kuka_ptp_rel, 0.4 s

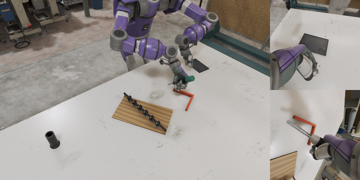R joints 110 42 -92 97 40 -59 -21, 653 -198 873, 57 -59 -57, 41 81 -43, 0, tips 35 64 103, 20 37 69, 5 36 68, -10 34 62. L joints 102 31 -96 116 55 -101 -138, 467 101 795, 61 -16 -78, 44 -75 50, 0, tips 18 -41 106, 20 -53 107, 7 -45 63, -10 -44 55. Torso joints 371. Base. Camera 1149 -800 1596, -61 39 -69, 53 85 1

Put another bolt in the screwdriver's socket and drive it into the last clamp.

R: PTP_REL {A1 -0.47, A2 -3.82, A3 0.45, A4 -4.16, A5 16.18, A6 8.19, A7 -8.79}
R: SET_middle({middle_x 1.2, middle_y 0.0, middle_z 0.0})
L: PTP_REL {A1 0.67, A2 -6.38, A3 -5.15, A4 3.08, A5 -8.13, A6 -1.45, A7 0.35}
